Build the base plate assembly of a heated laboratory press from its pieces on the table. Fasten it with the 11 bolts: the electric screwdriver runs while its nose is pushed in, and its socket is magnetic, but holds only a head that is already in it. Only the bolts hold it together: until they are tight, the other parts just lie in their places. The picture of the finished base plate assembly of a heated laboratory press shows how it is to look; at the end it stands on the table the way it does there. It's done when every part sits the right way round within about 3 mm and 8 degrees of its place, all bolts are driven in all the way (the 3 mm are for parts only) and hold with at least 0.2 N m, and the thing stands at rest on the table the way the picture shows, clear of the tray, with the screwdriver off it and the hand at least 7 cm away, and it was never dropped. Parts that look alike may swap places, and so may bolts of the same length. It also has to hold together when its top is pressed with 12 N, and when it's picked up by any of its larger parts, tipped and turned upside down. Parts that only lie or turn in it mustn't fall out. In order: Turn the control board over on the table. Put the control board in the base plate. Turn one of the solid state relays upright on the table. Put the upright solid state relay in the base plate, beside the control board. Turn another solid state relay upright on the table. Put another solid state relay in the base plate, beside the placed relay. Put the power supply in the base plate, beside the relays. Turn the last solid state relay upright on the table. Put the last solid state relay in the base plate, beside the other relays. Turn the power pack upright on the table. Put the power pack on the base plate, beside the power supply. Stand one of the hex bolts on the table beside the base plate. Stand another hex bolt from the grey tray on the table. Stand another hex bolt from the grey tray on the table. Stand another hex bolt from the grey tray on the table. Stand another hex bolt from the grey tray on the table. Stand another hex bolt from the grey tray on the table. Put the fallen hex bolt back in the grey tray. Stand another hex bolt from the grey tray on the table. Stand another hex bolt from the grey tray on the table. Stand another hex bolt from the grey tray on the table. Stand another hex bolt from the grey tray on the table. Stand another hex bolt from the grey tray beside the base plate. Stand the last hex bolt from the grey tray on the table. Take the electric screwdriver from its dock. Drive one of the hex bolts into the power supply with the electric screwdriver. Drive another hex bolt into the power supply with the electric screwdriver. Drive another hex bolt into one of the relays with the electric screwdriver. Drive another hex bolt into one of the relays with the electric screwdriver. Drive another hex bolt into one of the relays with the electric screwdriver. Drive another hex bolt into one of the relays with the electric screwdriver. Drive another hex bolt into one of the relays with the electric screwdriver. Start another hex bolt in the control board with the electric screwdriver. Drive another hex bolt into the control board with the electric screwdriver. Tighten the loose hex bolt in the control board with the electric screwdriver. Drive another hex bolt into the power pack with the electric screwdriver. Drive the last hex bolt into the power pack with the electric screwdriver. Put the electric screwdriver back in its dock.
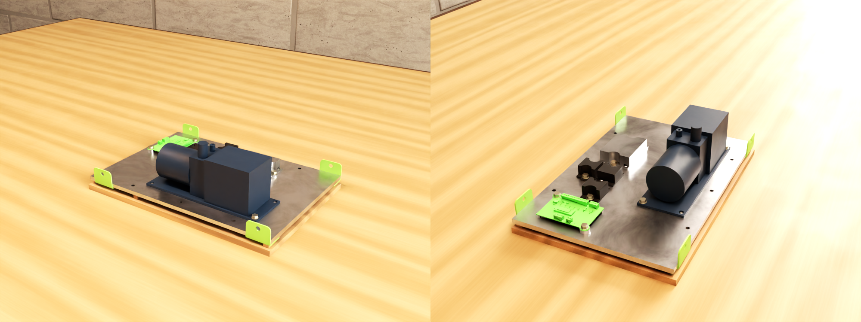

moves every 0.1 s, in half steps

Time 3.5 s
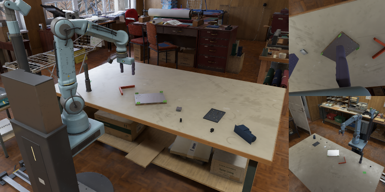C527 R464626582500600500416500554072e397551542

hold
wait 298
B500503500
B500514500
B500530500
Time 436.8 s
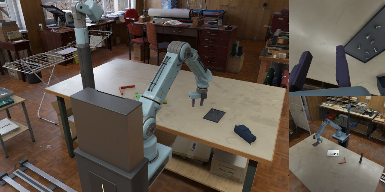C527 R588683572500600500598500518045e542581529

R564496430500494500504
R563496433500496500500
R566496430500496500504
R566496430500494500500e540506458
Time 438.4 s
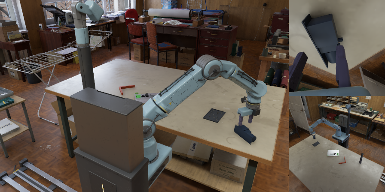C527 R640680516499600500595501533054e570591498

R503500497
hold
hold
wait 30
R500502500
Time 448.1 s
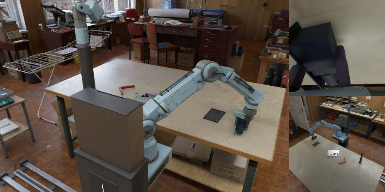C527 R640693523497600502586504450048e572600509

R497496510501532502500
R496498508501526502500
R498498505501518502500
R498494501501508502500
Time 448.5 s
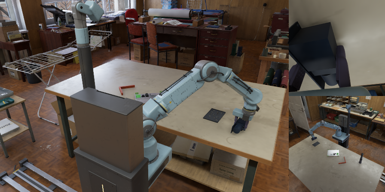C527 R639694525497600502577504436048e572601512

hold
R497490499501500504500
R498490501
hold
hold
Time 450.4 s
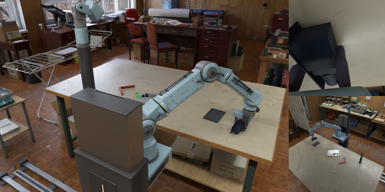C527 R639695525497600503576504435048e572602512

hold
hold
hold
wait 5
R498500501500500500515
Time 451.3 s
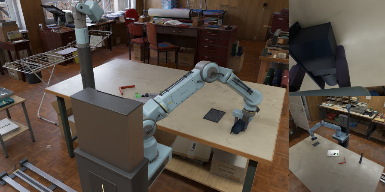C527 R639695525497600503576504435048e572602512

R498500501500500500506
hold
hold
hold
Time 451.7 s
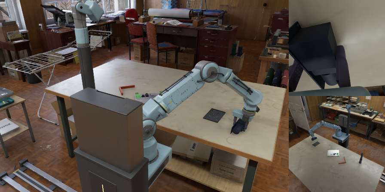C527 R640695525497600503576504435054e572601513

hold
hold
R499500498
R501494497
R501480497
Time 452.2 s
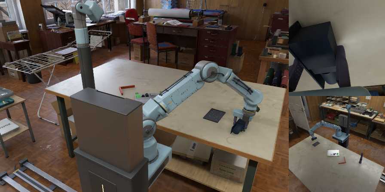C527 R640694525497600503576504435054e572601512

R501464497
R501452497
R502452499
R500460500
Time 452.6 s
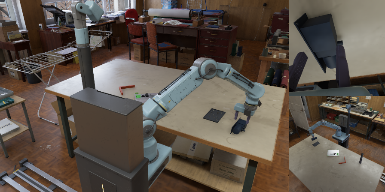C527 R640684524497600503576504435054e570597511

R498472501
hold
hold
hold
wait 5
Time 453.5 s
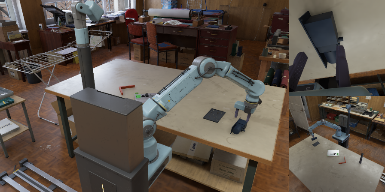C527 R640682524497600503576504435054e569595511

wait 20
B500498500
B500489500
R502500499 B500475500
B501461500
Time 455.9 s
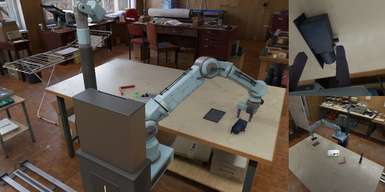C527 R644682522497600503576504435054e573595509

B501453500
B500454500
B500463500
B500478500
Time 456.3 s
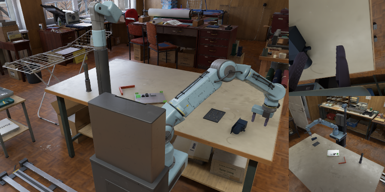C527 R659682512497600503576504435054e589596498

hold
hold
hold
hold
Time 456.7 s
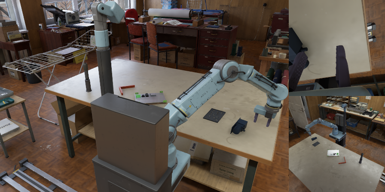C527 R661682511497600503576504435054e590596497

hold
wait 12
R500500500500498500500
R501498502501494497500
R499496504505490496500
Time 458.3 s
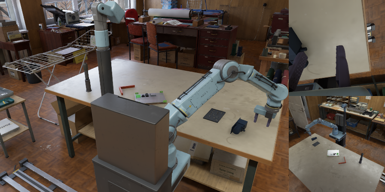C527 R661682511497600503577504437054e590595497

R498494507509482495500
R497494510512474492500
R498494511514472491500
R498494513514470491504
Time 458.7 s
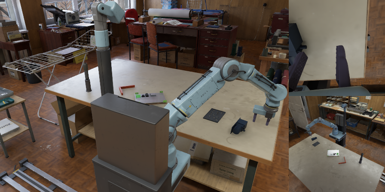C527 R661680513502599512587504451054e589592493

R498496511514470493500
R497498514515470495500
R498496513515470495497
R498496511515470495500
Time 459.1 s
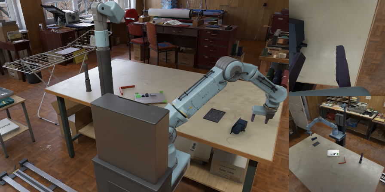C527 R661680516503597523596503473056e590590487

R496496512516470496500
R496498512516470496500
R496498512516470498500
R496498512517470500500
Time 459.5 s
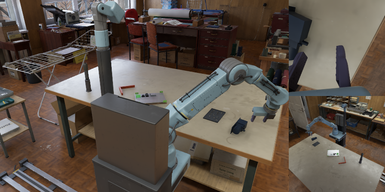C527 R660679518499594535600503496055e592591480

R496498512517470500500
R494498513517470500500
R493498511515470501500
R493498511516470503504
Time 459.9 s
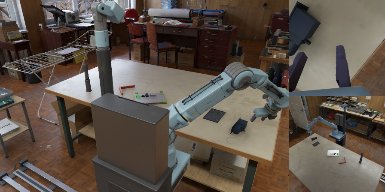C527 R658678521489589545598502520055e596594475

R495498510517470505500
R493498511517472505497
R493498511515470505500e523534481
R493496511515470505500
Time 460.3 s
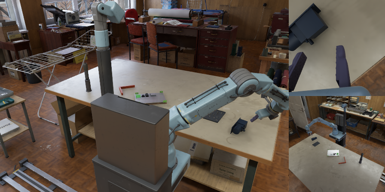C527 R657678523475582551591501542056e601601471

R493498509515470507500
R491500512513470508500
R493500511513470508500
R493498509512470510500
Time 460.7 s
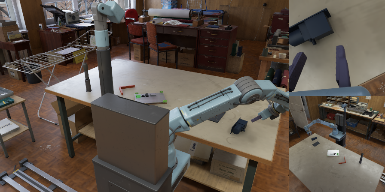C527 R655677526459575552579500561055e605610470

R492498507512472510500
R494500508510478509500
R496498506506484506500
R497500503503490503500
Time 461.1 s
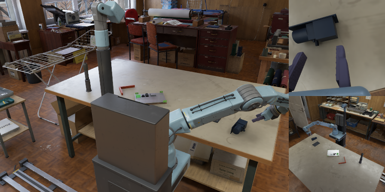C527 R654677527446568549567500574055e609619473

R498500501503494501500
hold
hold
hold
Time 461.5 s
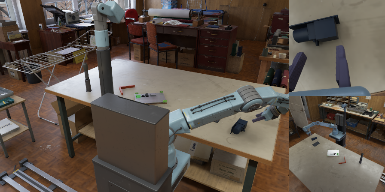C527 R654677527444567548565500576055e609621474

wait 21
R498500501
R495506504
R492512507
R488520513
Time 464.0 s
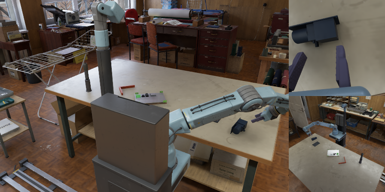C527 R653678528444567548565500576055e609620474

R483528517498500501500
R477532519
R477530519
R480526516
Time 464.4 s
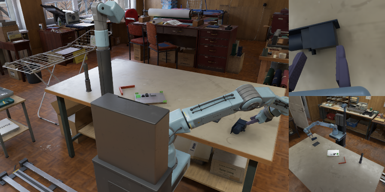C527 R649684531444568548565500576055e609619475

R485522512
R490514508
R495508504
hold
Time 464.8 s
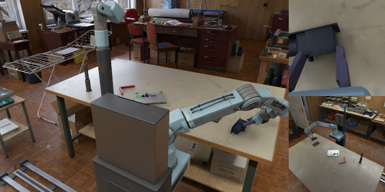C527 R646688534444568548565500576055e609619476

hold
R500500500
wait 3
R500500500500500500503
hold
R497500499500500500495
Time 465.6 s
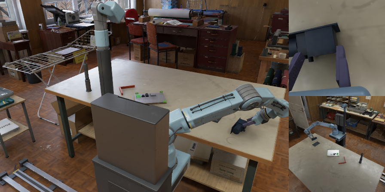C527 R646688534444568548565500576059e609619476

R497500497
hold
R499500498
R499500498500500500477
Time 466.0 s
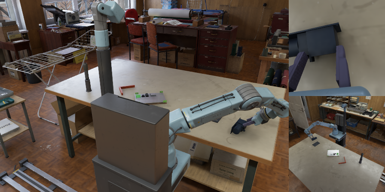C527 R646688533444568548565500576051e609619475

hold
R500500500
hold
hold
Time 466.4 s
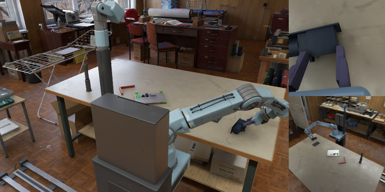C527 R646688533444568548565500576049e609619475

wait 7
R500500500499500498500
R498498501497500497500
R497494503493500492500
R493490505488500485500
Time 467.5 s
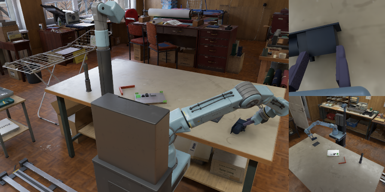C527 R645688533447572545565500576049e608617476

R492486507485500482500
R490486508482500481500
R490478508482500479500
R490478508482500479500e471454521
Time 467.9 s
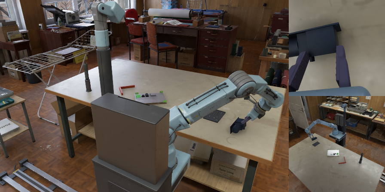C527 R644686535459584536565500576049e602605480

R490480508482500479500
R490484508480498480500
R490484508480498480500
R490486508480500480500
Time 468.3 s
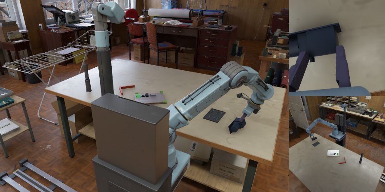C527 R641684537476594522566499575049e595596486

R490486508480500480500
R488488508480498480500
R488490508481498481500
R490490508481500481500
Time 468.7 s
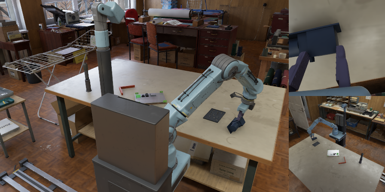C527 R639683539491599509565499576049e587590494

R488492508478500480500
R486492509477498478500
R488494508478500480500
R487494507480500480500
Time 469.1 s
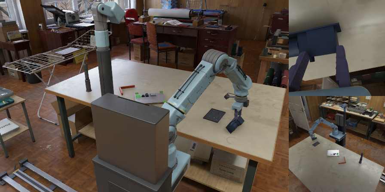C527 R636683541508599494566499575049e578586504

R488494508480500480500
R486496509478500480500
R486496509478500480500
R486496509480500480500
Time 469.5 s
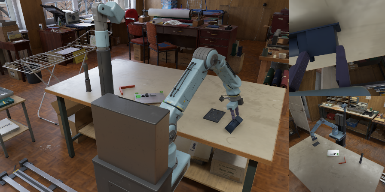C527 R634684543525595480565499576049e570585514

R486498509478500480500
R488500508478502480500
R486500509480502480500
R486502509481500481500
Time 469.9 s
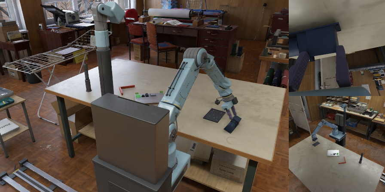C527 R632685545538587469565499576049e561588526

R488504508481502481500
R489504506483502483500e474524541
R489504506486502484500
R491504503487502488500
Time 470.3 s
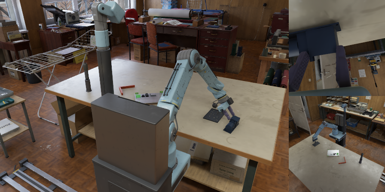C527 R630687547550576458565499576049e554593535

R492504503490502491500
R494502502493502492500
R496500499494502496500
hold
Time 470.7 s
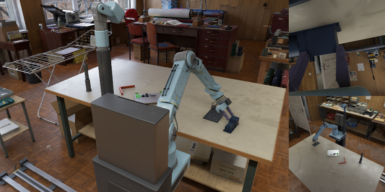C527 R629687548553571455565500576049e551596539

hold
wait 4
R499504496498502501514
R499504496498502501506
hold
